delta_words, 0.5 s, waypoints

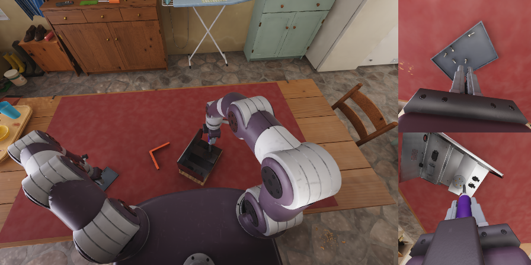R 63 736 435, 0 100 0, -17 0 99, 31. L -524 902 264, 2 100 -5, 97 -1 23, 9. Base. Camera 1710, 0 84 54, 100 0 0

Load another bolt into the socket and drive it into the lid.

R up 1 close 10 L up 2 near 2 tipnear 1 open 1 B500500500
